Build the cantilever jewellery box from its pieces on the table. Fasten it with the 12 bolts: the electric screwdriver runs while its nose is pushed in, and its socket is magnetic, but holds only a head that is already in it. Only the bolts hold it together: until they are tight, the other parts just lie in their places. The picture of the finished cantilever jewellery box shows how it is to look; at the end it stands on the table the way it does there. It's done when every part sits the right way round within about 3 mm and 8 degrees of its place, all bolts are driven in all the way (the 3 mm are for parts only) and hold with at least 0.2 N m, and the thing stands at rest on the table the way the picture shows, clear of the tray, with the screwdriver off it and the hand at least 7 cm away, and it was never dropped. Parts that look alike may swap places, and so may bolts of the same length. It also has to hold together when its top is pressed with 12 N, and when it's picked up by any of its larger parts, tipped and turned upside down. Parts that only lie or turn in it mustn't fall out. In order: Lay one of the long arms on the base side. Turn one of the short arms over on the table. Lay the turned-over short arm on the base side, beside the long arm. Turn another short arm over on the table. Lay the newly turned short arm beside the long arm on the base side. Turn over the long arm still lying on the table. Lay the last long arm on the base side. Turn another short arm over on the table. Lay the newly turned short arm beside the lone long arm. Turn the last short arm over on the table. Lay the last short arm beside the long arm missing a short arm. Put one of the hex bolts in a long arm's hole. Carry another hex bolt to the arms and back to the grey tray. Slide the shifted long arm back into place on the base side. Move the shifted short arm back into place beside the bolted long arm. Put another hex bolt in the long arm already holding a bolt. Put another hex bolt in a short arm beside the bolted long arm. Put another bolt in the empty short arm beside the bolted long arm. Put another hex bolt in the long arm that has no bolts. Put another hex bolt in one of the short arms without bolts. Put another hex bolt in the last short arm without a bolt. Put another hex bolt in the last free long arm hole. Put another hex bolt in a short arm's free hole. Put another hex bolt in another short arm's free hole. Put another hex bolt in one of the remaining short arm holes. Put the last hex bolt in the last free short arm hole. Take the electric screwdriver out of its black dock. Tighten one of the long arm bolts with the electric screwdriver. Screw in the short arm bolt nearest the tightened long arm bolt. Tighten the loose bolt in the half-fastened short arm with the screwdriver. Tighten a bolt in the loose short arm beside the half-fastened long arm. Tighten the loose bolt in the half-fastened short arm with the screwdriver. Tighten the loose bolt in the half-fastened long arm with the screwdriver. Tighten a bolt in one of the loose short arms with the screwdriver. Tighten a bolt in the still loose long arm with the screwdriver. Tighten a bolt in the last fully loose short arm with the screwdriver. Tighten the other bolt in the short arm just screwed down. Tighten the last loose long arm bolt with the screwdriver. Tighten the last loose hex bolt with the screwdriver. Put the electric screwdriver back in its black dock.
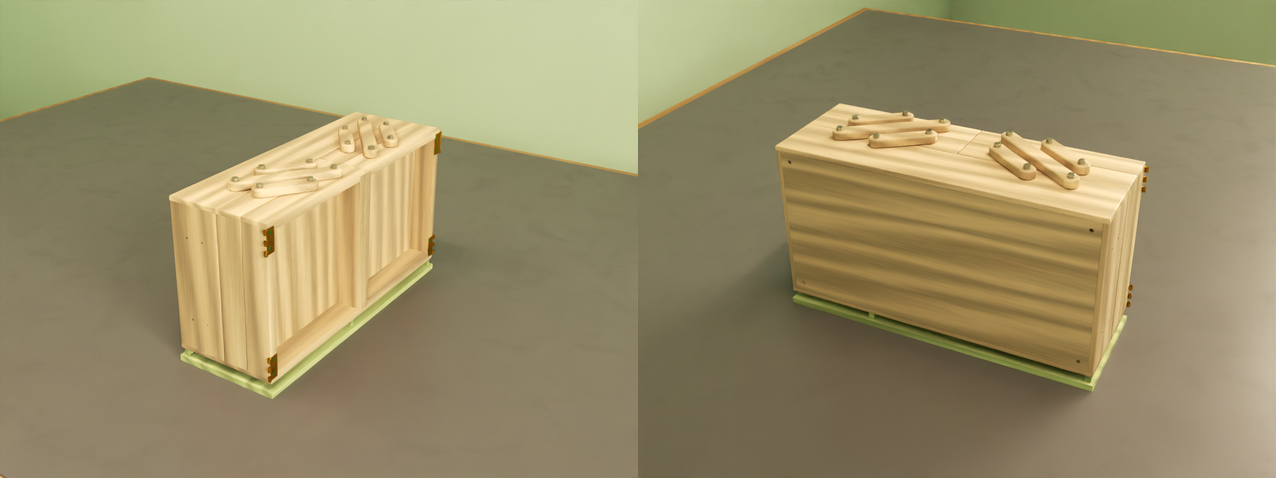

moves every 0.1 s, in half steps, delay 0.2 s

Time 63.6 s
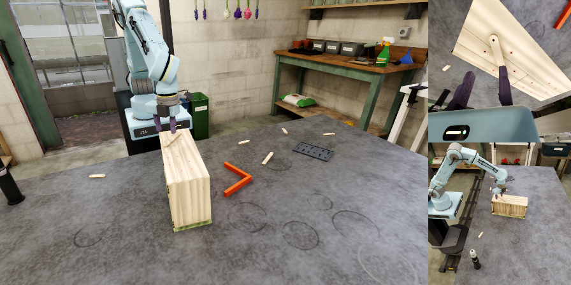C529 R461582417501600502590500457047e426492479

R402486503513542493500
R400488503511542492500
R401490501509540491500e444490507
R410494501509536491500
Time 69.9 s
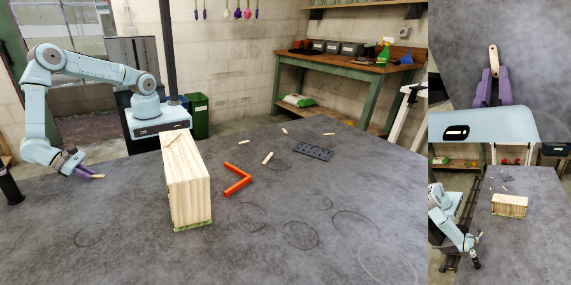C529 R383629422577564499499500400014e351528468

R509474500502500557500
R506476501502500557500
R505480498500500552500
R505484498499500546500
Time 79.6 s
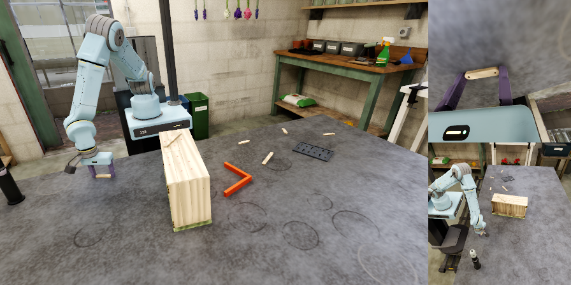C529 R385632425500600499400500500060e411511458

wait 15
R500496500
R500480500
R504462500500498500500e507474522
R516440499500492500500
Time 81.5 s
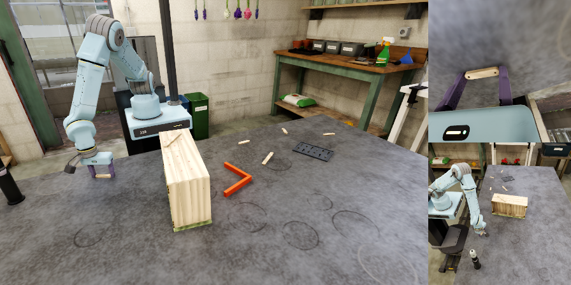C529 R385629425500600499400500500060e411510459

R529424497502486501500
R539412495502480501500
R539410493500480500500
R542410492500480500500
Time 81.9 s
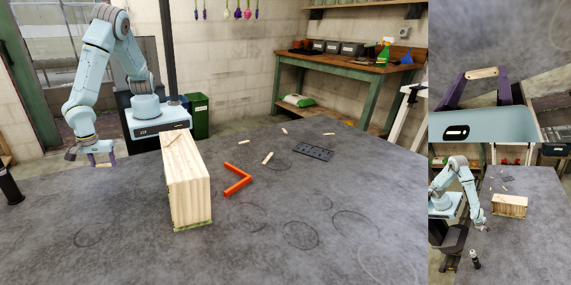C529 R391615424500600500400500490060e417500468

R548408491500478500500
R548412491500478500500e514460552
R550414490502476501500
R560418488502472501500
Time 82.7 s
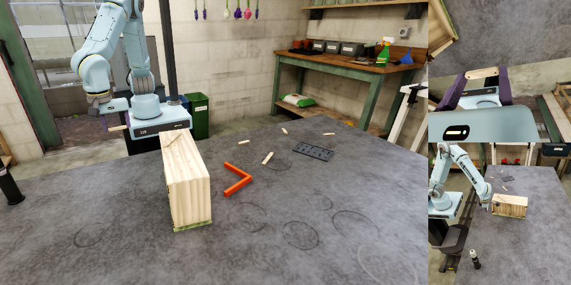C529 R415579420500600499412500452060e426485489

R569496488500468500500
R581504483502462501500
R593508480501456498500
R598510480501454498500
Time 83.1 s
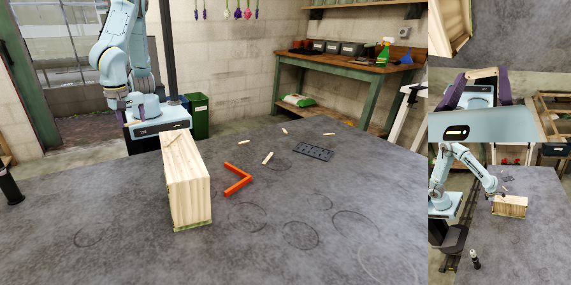C529 R431577416500600500428500430060e430487488

R598510485500452500500
R588514487500458500500
R568516490500468500500
R542518492498480499500
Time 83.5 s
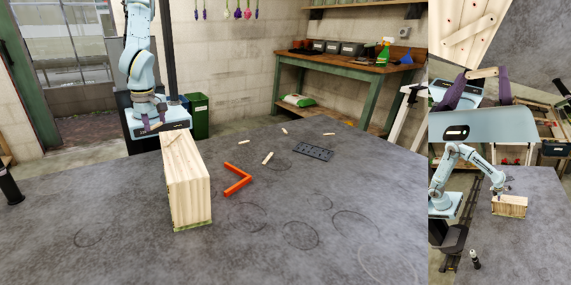C529 R451580413500600500455500410060e437491484

R524522497498488499500
R507516499
R501512498
hold
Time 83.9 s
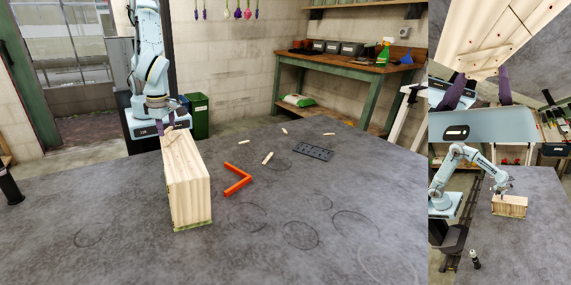C529 R458584412500600499465500406060e440494482

hold
hold
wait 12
R500508500
R500518500502500501500
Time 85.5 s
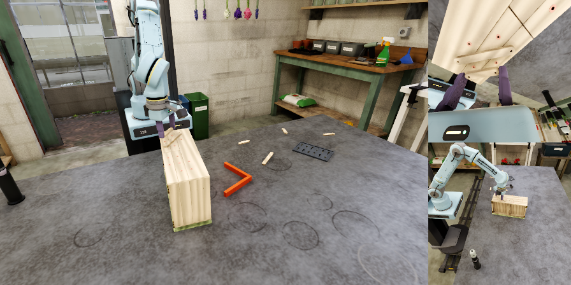C529 R458584412500600499465500406060e440494482

R500522500
R500518500
R500514500
R499510497
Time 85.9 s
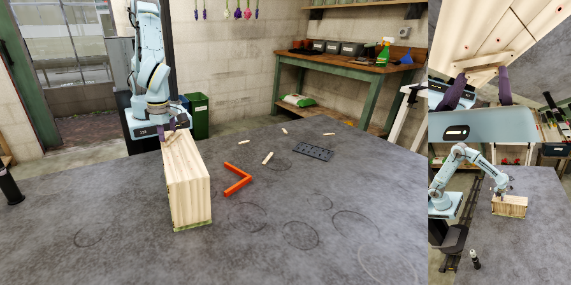C529 R458588412500600500465500406060e441496480

hold
R500500500
hold
hold
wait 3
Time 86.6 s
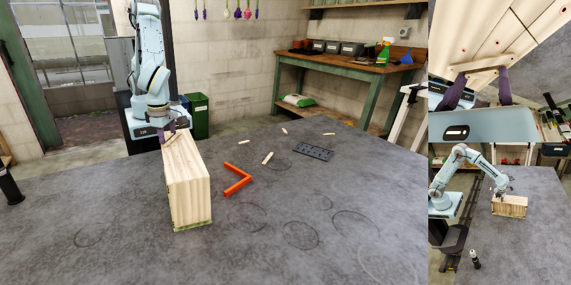C529 R457590412500600500465500406060e441496480

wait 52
R500500500500500500505
hold
hold
hold
R500498500
R499488497
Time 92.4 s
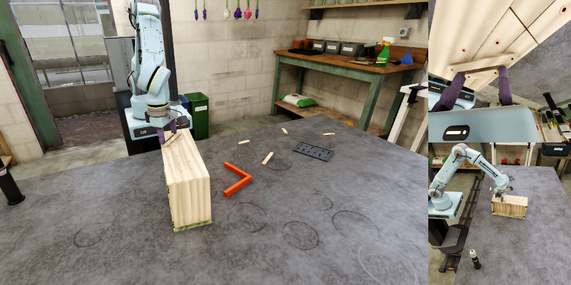C529 R457590412500600500465500406065e441496480

R500476496
R499464497e486488509
R500456500
R499462502
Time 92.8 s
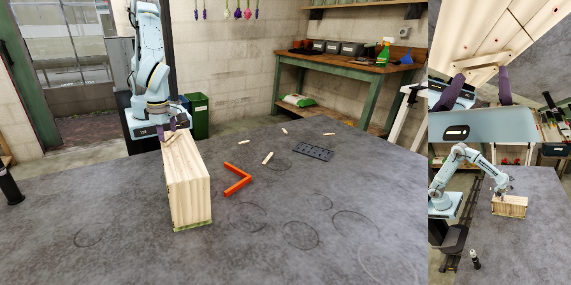C529 R457585411500600500465500406065e440495481

R502476501
R500486500
R498490499
hold
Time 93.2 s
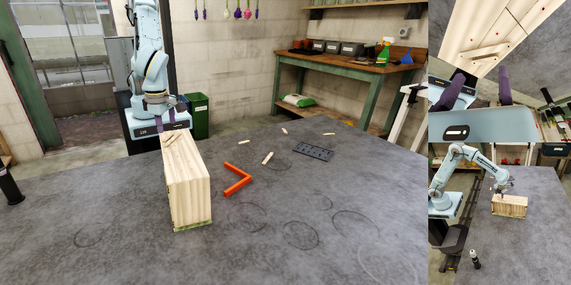C529 R457579411500600500465500406065e439493483

R500500500
hold
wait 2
B500505500
B500515500
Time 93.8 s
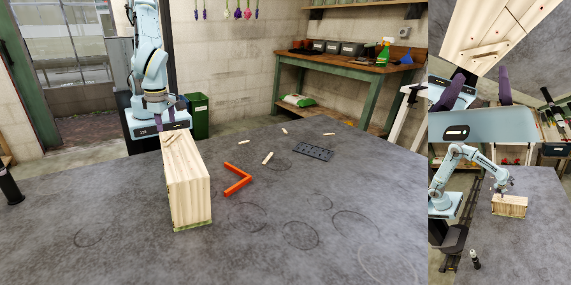C529 R457578411500600500465500406065e439493483

B500529500
B500541500
B500550500
B500556500
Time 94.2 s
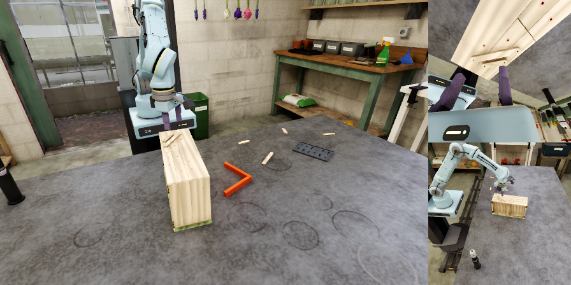C529 R467578416500600500465500406065e449493487

B500560500
B500562500
B500559500
B500554500
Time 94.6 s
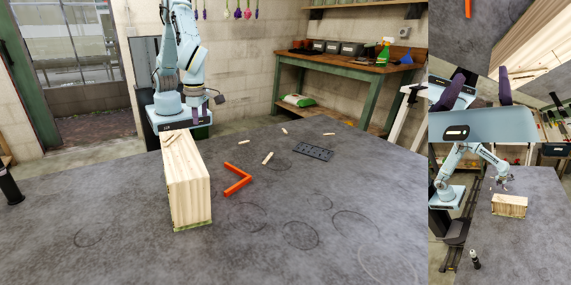C529 R491578426500600500465500406065e472493497

B500546500
B500537500
B500525500
B500512500
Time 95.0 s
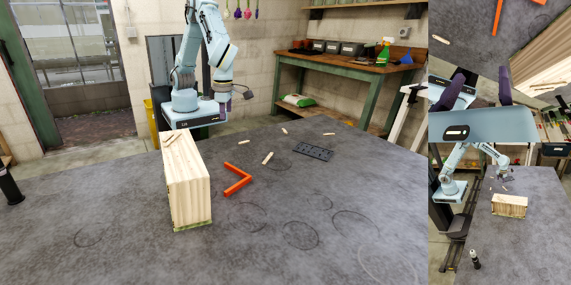C529 R512578435500600500465500406065e491493506

hold
hold
hold
hold
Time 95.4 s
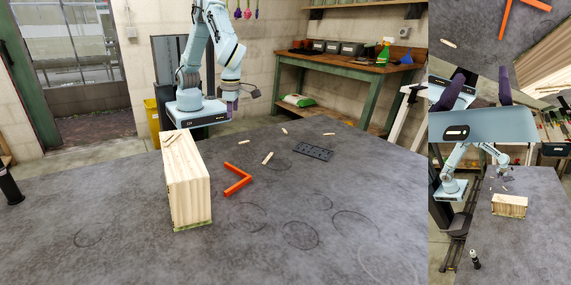C529 R513578435500600500465500406065e494493507

hold
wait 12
R501502503500498500481
R505508512499494497500
R514516525496488494500
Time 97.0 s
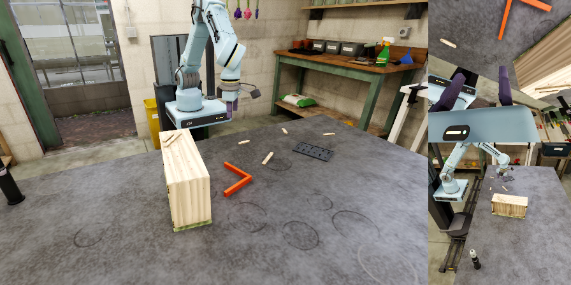C529 R513578435500600500465500406065e494493507

R524530541497476489500
R530542556497468485500
R534550565497462483500
R537552573498460481500
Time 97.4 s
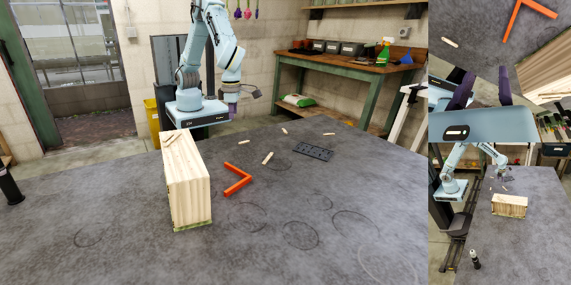C529 R518585444508600498481500402046e492490510

R540554575501460480500
R539554576501460480500
R539556578504458479500
R537554577506458480500
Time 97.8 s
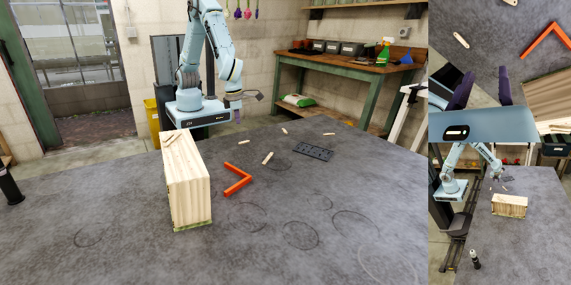C529 R526596460522598502511500401046e488489510

R532546568505464482500
R529542562506468485500
R518532543505478489500
R510522523503488495500
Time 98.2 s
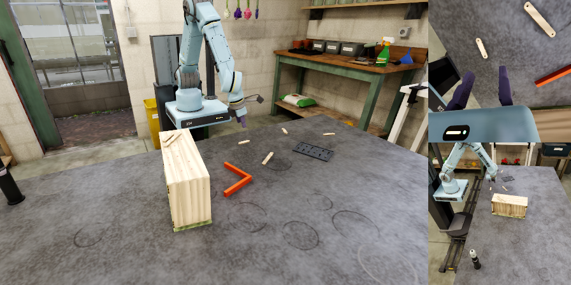C529 R533607475532594513539500408046e484493503

R505514512501494498500
R502512505
hold
hold
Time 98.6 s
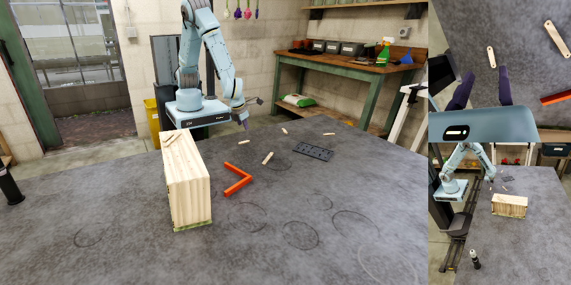C529 R535611479533593516544500410046e484495500

hold
hold
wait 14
R500502500501500498478
R496510500505500491500
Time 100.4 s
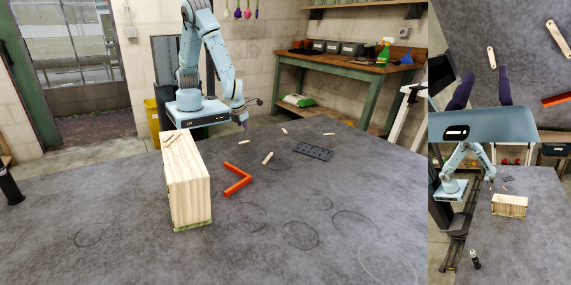C529 R535611479533593516544500410046e484495500

R490520502509500482500
R485534503516500470500
R480544503518500460500e384584411
R479550502521502455500e374608413
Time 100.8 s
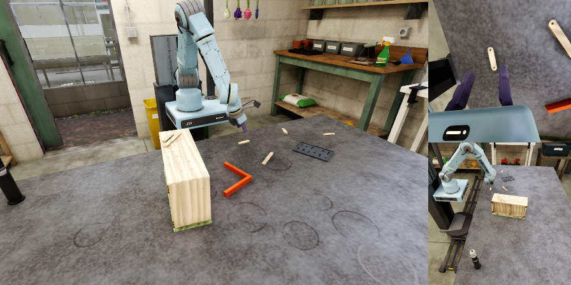C529 R533615479545587522544500410037e473502490

R481554506522502453500e376626421
R489550508517502462500
R502538510509500478500e453580465
R509524509
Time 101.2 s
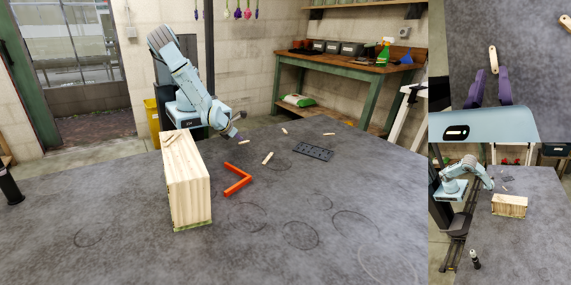C529 R529626480569565533543500410024e449526474

R508516506501500498500
R504508502
hold
R500500500500500500488
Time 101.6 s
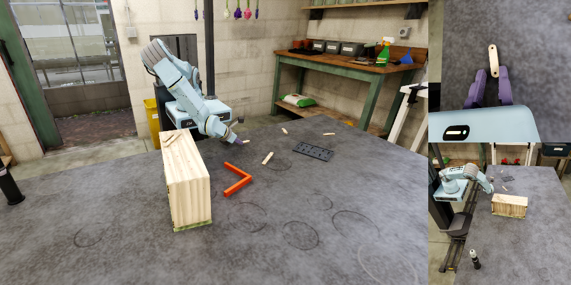C529 R530630481571562534543500410024e448532471

hold
hold
hold
hold
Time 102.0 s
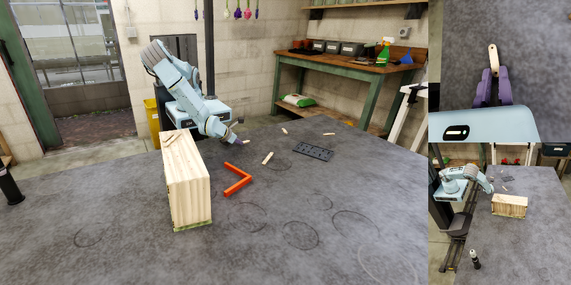C529 R530630481571562534543500410013e448532471

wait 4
R502496501498500504500
R502488501495500509500
R503480504492500520500
R504476505484500537500
R508476506479500545500e626390565
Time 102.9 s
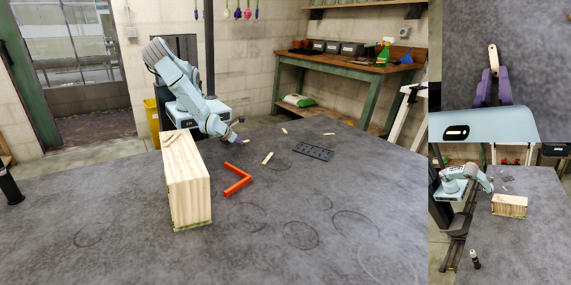C529 R531629482568566532543500410013e453525474

R509480505479500545500e627406572
R505484503481500542500e621426575
R504484502482500540500e615440579
R505484503482500536500
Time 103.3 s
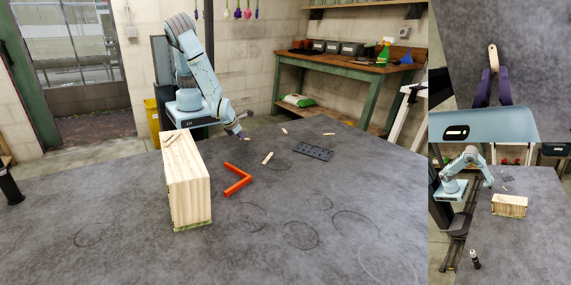C529 R532624483544587521543500410013e479505488

R505488503483500534500e600466576
R504490502484500535500
R502490501484500535500e593486577
R504490502484500535500e585494575
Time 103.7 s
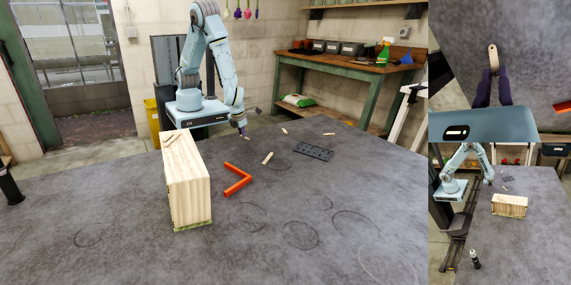C529 R533621483520598509543500410013e500497505

R502490501484500537500e584502572
R504492502482500540500e584510572
R504494502479500545500e589522577
R504496502477500549500
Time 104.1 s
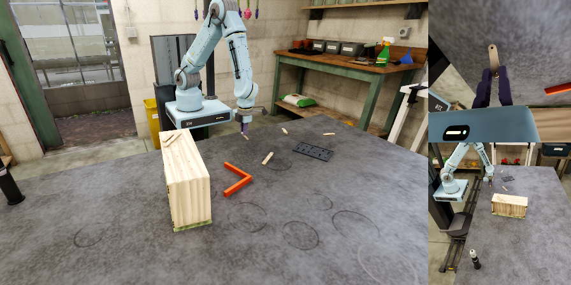C529 R533618483494600498543500410013e517496520

R505496503477500544500
R505498503477500544500e585552571
R504502502475500553500
R506506501473500556500
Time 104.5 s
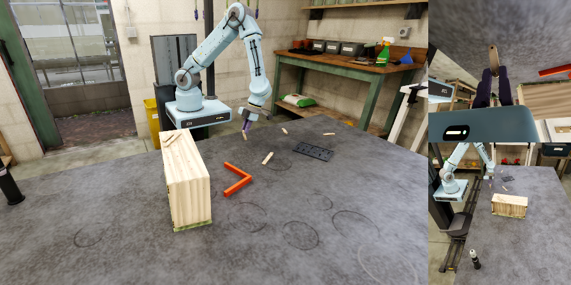C529 R535617484463591482543500410013e536505537

R506508501478500547500
R502510501484500532500
R501516503491500518500
R508518506498500504500
